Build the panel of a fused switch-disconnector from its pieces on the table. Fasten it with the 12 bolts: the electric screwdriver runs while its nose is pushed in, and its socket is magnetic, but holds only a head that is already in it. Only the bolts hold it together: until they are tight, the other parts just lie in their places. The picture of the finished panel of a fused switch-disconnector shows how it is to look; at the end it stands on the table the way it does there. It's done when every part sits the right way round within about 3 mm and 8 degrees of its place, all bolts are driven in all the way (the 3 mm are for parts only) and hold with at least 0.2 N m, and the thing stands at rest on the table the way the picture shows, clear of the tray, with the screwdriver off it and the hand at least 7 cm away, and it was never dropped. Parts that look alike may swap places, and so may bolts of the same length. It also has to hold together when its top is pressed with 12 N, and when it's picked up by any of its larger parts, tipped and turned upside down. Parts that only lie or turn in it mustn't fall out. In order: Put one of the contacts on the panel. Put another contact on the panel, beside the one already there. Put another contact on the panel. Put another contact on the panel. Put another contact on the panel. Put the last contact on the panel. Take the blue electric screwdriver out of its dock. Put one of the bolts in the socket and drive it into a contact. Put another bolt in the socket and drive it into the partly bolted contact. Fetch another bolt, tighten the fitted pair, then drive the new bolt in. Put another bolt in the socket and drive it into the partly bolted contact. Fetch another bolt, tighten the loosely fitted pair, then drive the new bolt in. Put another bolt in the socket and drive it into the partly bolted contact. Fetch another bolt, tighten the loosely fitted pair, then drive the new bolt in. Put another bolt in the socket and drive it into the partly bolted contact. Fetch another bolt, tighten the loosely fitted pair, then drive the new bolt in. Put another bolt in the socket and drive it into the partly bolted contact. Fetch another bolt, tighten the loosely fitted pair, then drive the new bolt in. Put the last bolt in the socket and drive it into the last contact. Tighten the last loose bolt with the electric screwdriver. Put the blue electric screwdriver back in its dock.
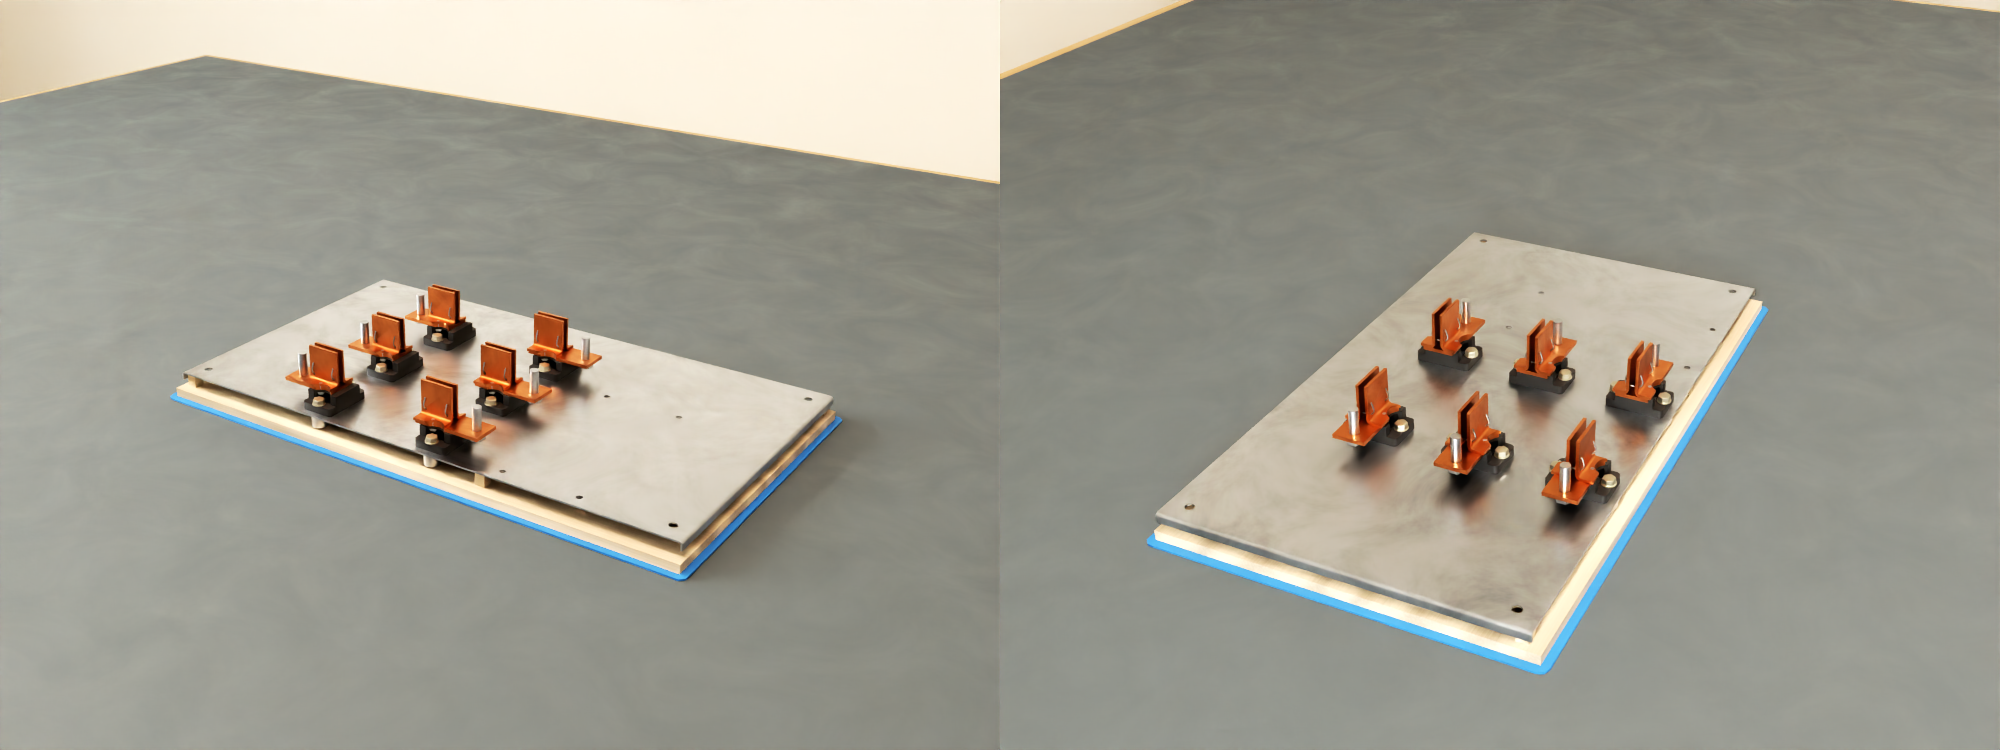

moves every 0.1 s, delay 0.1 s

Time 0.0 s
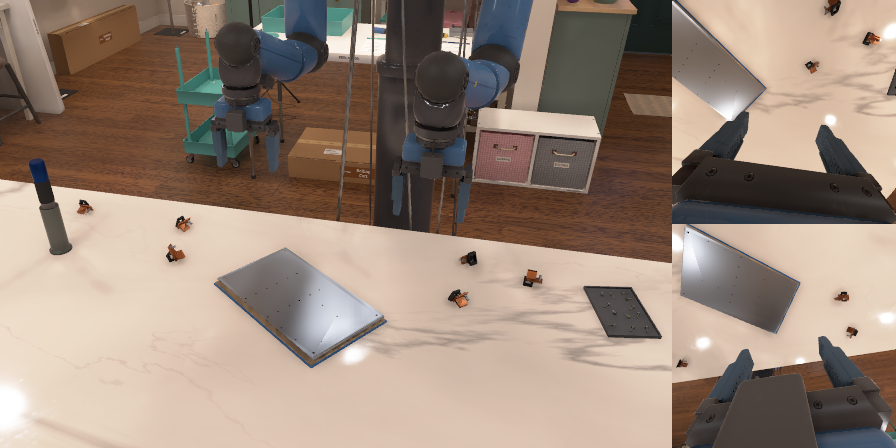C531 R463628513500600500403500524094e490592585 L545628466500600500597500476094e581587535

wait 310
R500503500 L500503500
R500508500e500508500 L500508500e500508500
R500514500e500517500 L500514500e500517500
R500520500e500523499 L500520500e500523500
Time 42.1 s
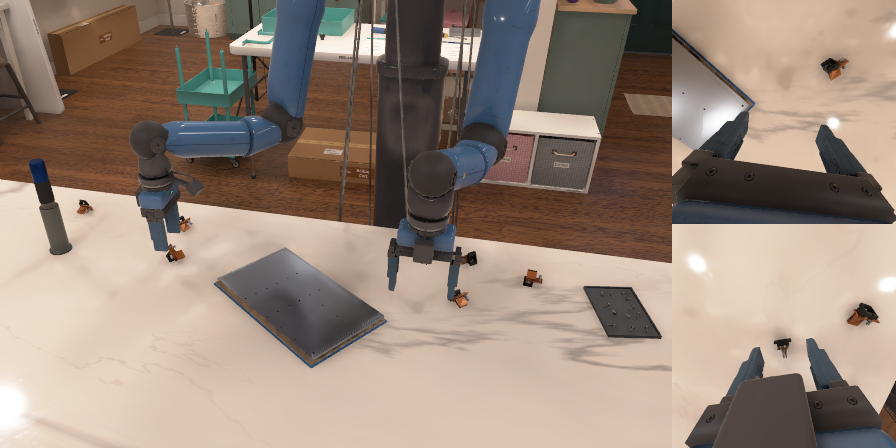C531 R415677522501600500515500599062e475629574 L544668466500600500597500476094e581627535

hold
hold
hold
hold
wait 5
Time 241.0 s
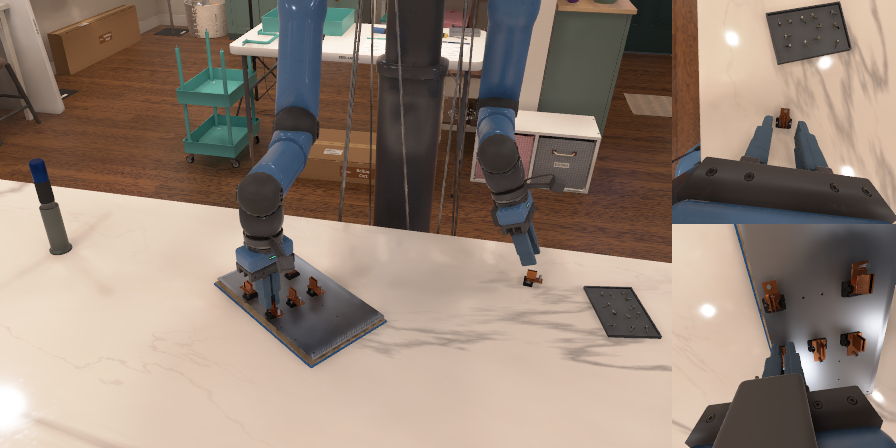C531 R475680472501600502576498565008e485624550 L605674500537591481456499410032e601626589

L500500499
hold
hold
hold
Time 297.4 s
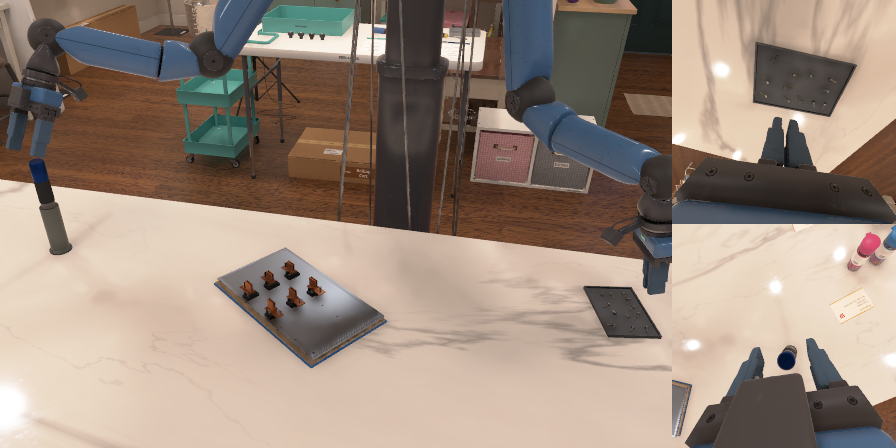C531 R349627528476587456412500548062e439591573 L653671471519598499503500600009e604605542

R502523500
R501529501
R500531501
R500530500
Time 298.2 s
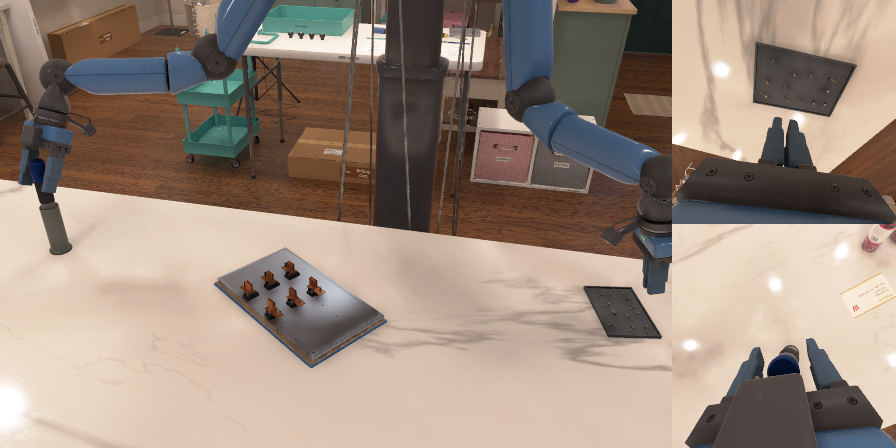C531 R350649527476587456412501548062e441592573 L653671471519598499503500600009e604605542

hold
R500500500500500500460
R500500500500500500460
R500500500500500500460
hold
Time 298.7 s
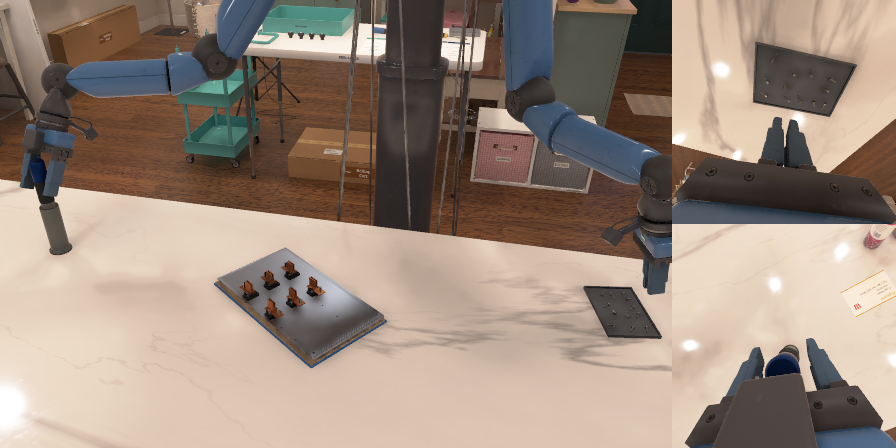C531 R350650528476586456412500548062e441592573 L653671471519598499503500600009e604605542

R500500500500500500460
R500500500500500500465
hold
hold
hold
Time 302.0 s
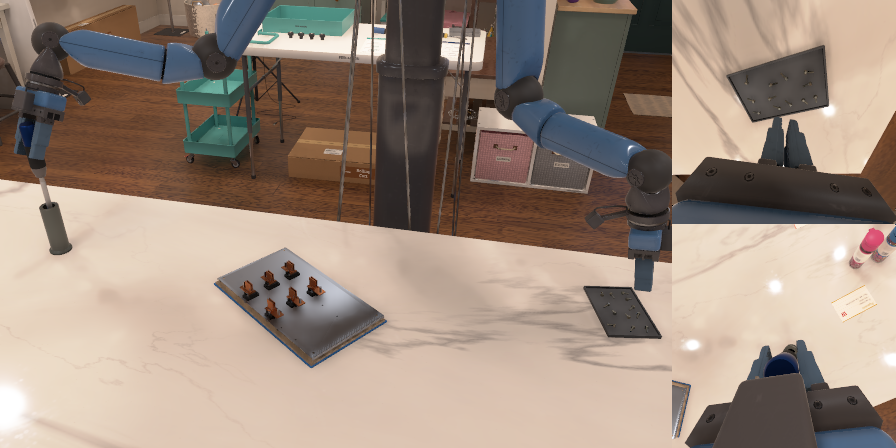C531 R350627528476587456413500548036e441592573 L650673475517598489554500584009e601606549

R516468496 L492504509500533500500
R532482492500498500500 L492505509500533500500
R545493490500497500500 L492505510500533500500
R550497490 L493504510500532500500
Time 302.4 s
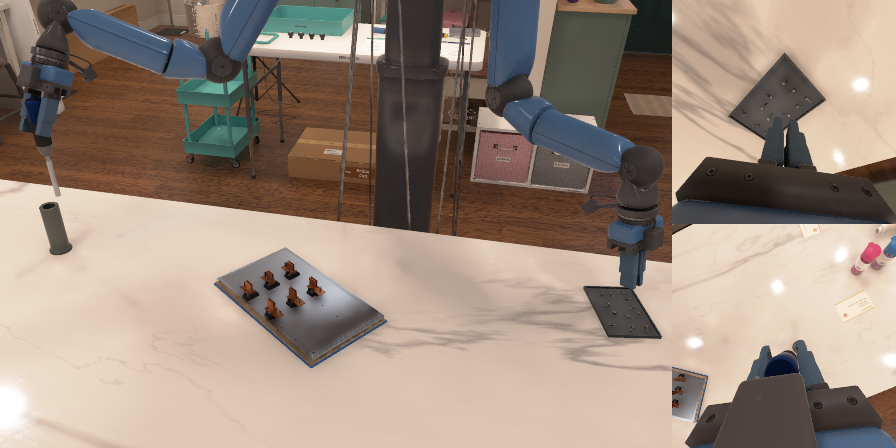C531 R360616525477587456412500547036e444593572 L646675479510598483588500547009e597607555

R551499489500498500500 L494507508500527500500
R551499488500497500500 L495511506500519500500
R551499488499497499500 L496512504500511500500
R552498488499497499500 L499512502
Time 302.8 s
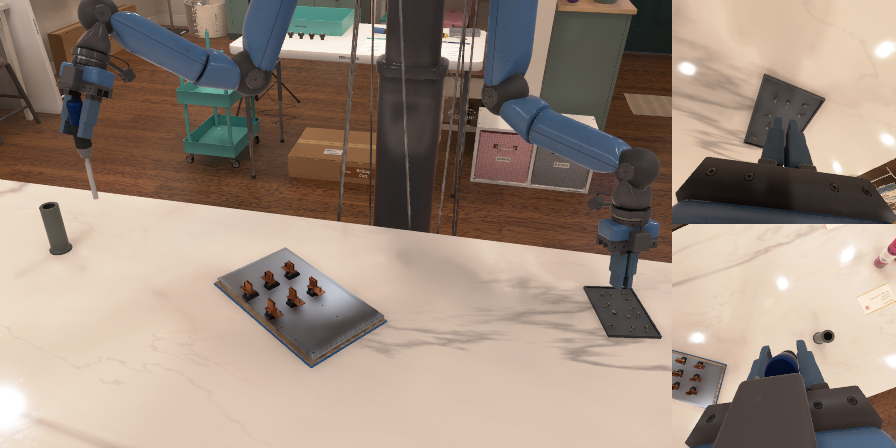C531 R380615521478587456410499544036e459601574 L644678482503598480599500516009e596607558

R553497488500497500500 L500509501
R552497488500497500500 L501503500500500500500
R551499488500497500500 L500500500
R551500488500497500500
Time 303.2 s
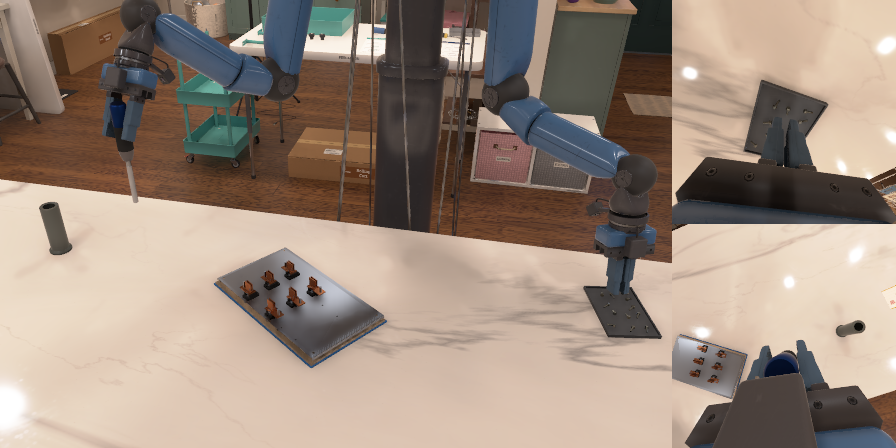C531 R405615515480587454408500540036e474605577 L643681483503598480599499512009e596607558

R552500488499497499500 L500500500
R553501488499497499500
R553500488
R551499488500497500500
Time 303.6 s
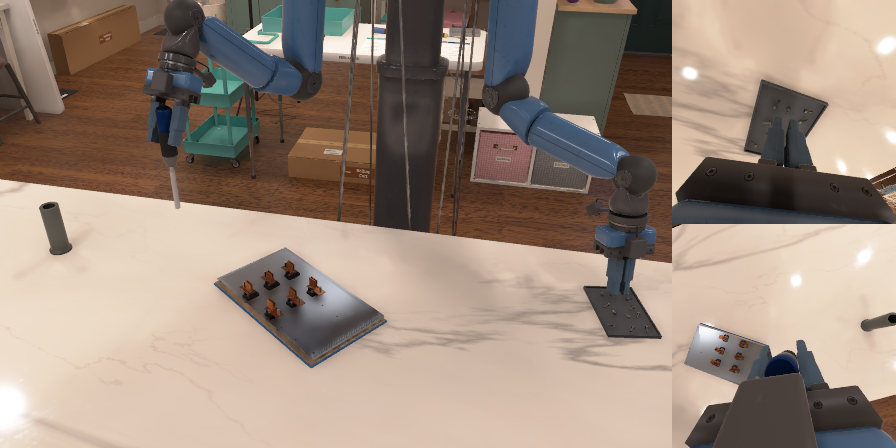C531 R428615510482587454407500537036e487607583 L643681483503598480599499512009e596607558

R551498489500497500500
R551498489500497499500
R551499489500497499500
R551499490499497500500
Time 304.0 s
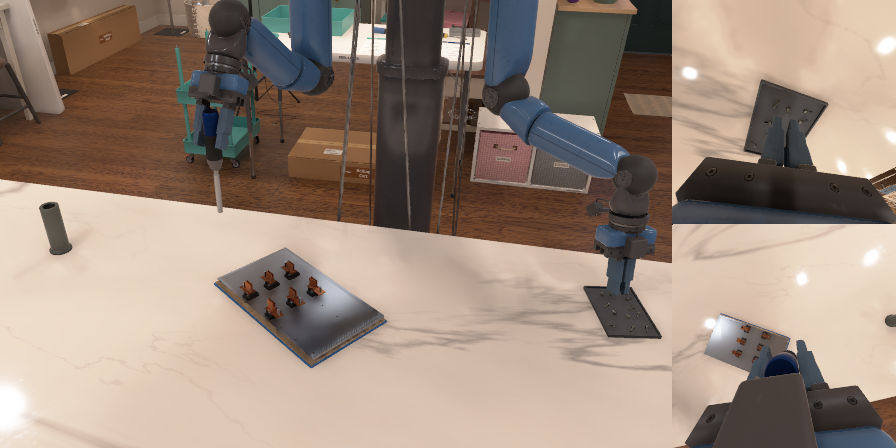C531 R450615505483587453406500533036e493607590 L643681483503598480599499512009e596607558

R551498489499497500500
R551498488500497499500
R551498488500497499500
R551498487500497499500
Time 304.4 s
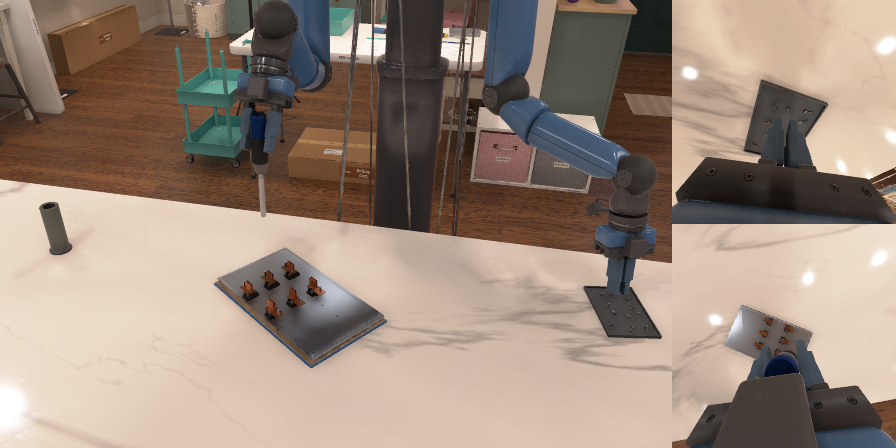C531 R470614501485587453405499530036e492606595 L643681483503598480599499512009e596607558

R552499487500497499500
R552500488500497500500
R548499489
R542498490500498499500
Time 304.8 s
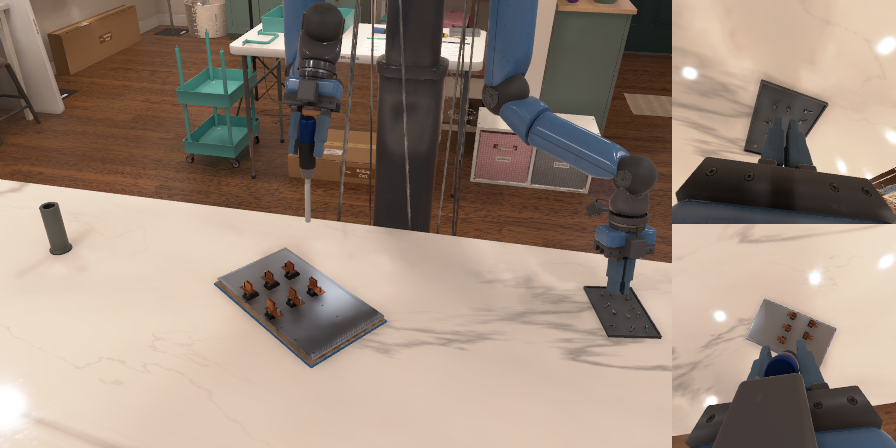C531 R492614495486587452404499526036e489607590 L643681483503598480599499512009e596607558

R532498492500498499500
R522498494
R512499497
R504499499500499500500
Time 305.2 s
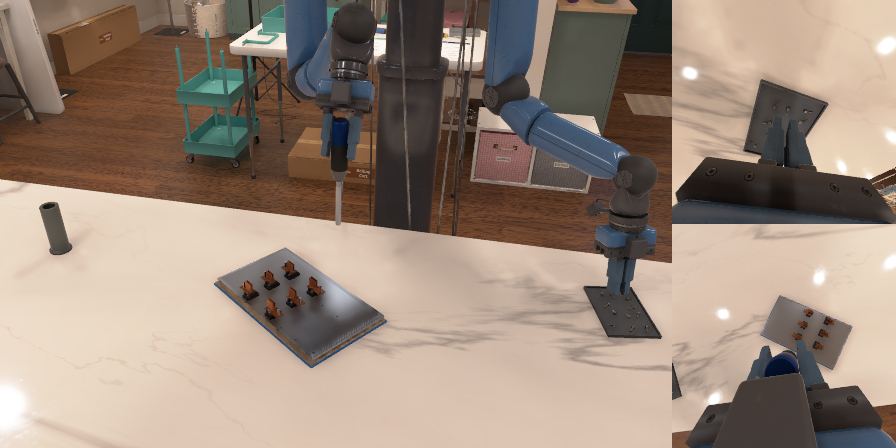C531 R507614492488587452403500524036e491607583 L643681483503598480599499512009e596607558

hold
hold
hold
hold
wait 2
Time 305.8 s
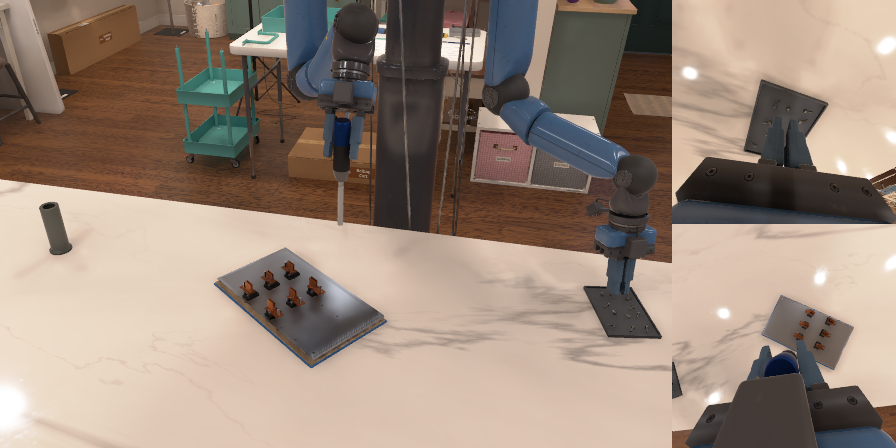C531 R508614492488587452403500524036e491607582 L643681483503598480599500512009e596607558

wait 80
L500501500
L501504501
L502506501
L502506501
L502505501
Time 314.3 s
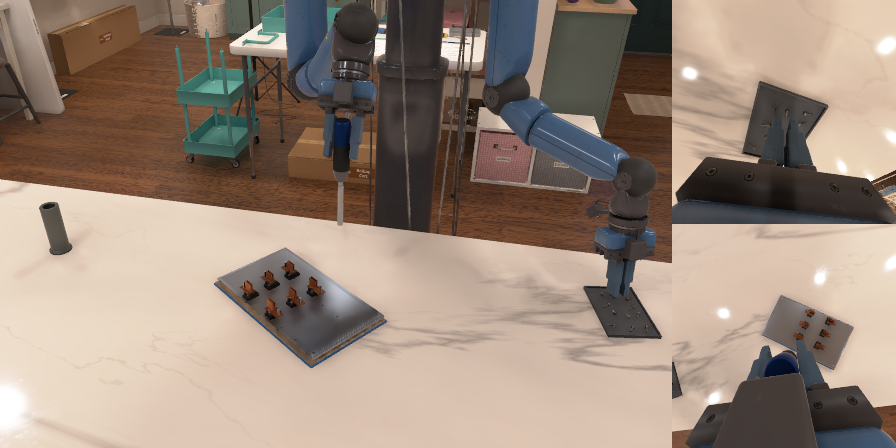C531 R508614492488587452403500524036e491607582 L644683483503598480599500512009e596607558

L501504501
L500503500
L499503500
L499502500
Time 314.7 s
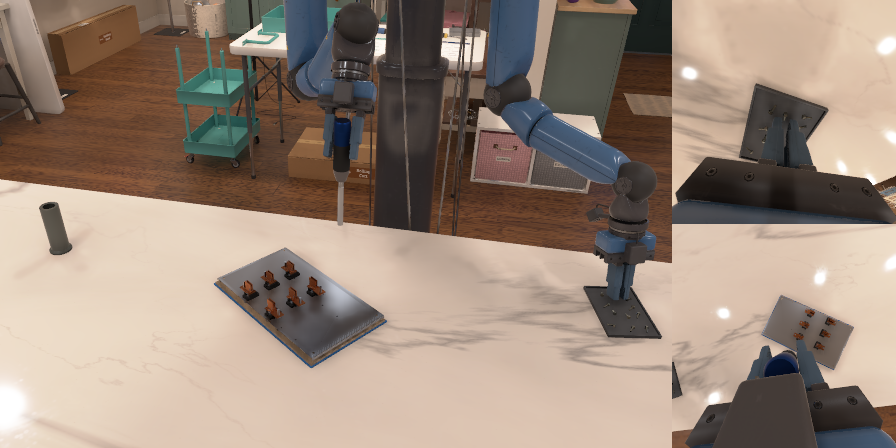C531 R508614492488587452403500524036e491607582 L644685483503598480599500512009e597607557

L500502500
L500503500
L500503500
hold
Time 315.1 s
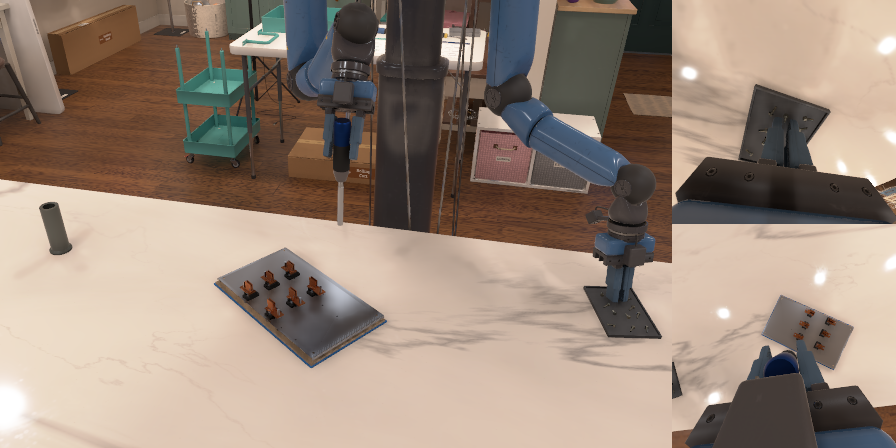C531 R508614492488587452403500524036e491607582 L644686483503598480599499512009e597607557

L500501500
L500502500
L501503500
hold
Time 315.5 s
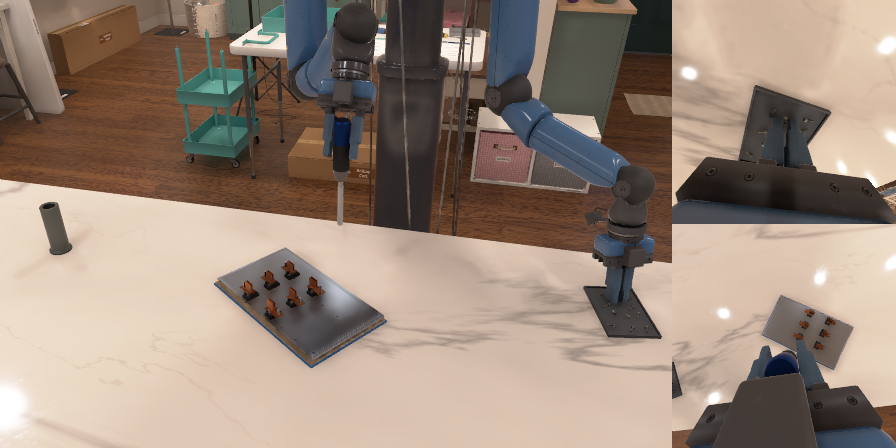C531 R508614492488587452403500524036e491607582 L644687483503598480599499512009e597607557

hold
hold
hold
hold
L500503500500500500500
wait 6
L501503501500500500497
hold
hold
hold
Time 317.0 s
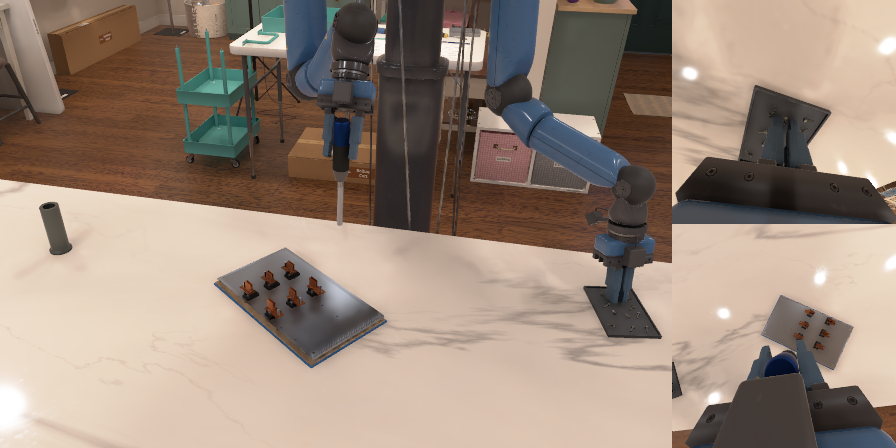C531 R508614492488587452403500524036e491607582 L644687483502598480599500512009e597607556

hold
hold
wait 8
L501501500
L500493501
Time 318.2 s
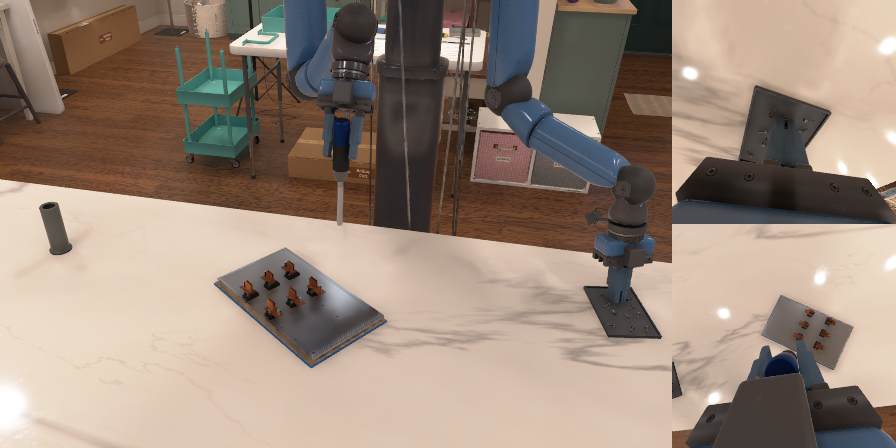C531 R508614492488587452403500524036e491607582 L644687483502598480599500512003e597607556

L497484501501500501500
L488478503504498503500
L476479506507495506500
L461486508512492511500
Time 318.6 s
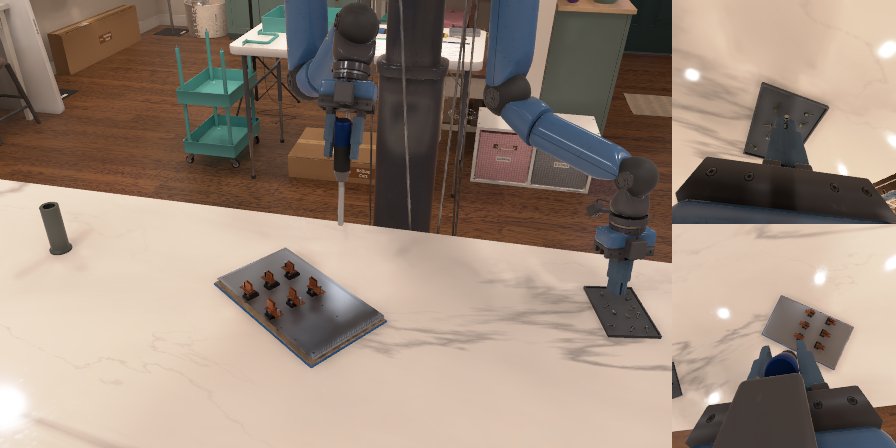C531 R508614491488587452403499524036e491607582 L643682483501598482599501512003e596607558

L450493508516490514500
L447496508517490516500
L447497508518489516500
L446496509518489516500
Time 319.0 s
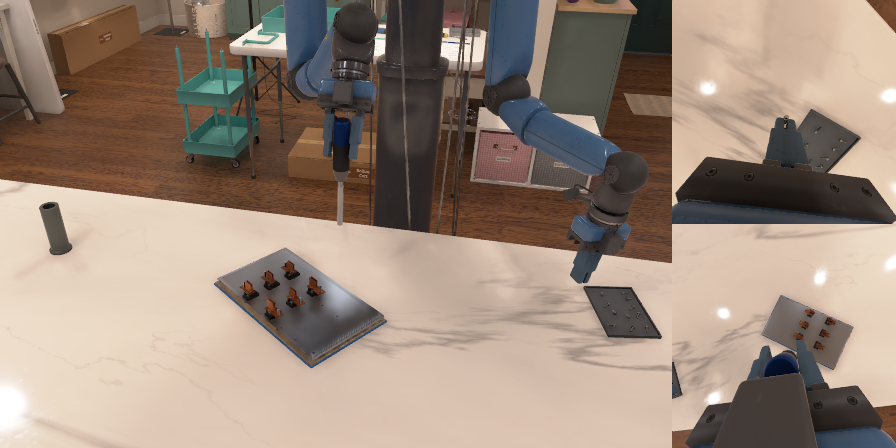C531 R508614492488587452403500524036e491607582 L622677487483598503595516528003e596607556

L446494510517489517500
L444494510518489517500
L442494509518489516500
L443493508517489516500
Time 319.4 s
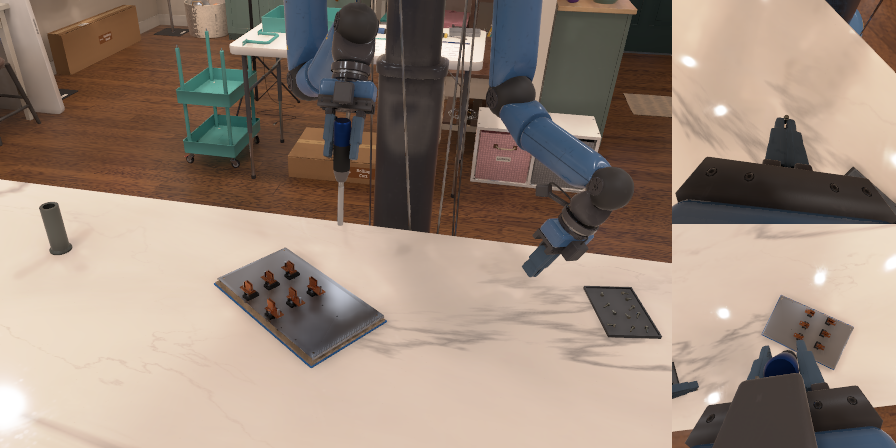C531 R508614492488587452403500524036e491607582 L598675491458588523583526549003e597607552

L443493508517489517500
L444493507518489517500
L445492507518488516500
L446492507517488516500
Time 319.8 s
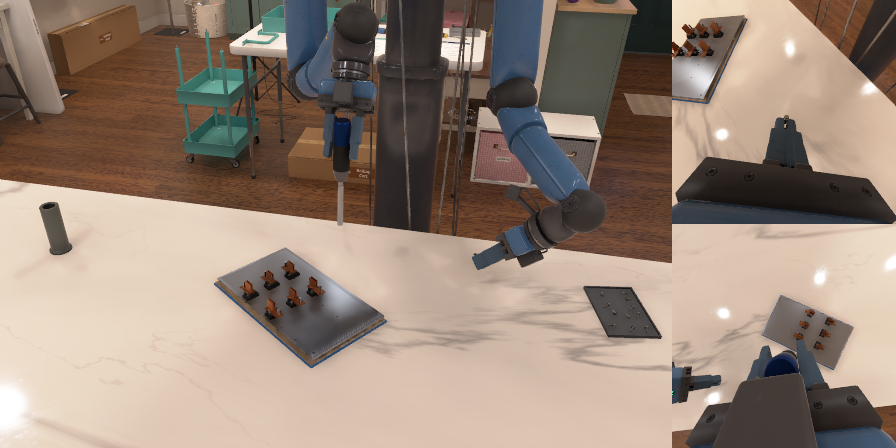C531 R508614492488587452403500524036e491607582 L573672495435567535567528569003e597606548

L447493508517488517500
L447494507518488517500
L446494506518489516500
L446492505517489516500
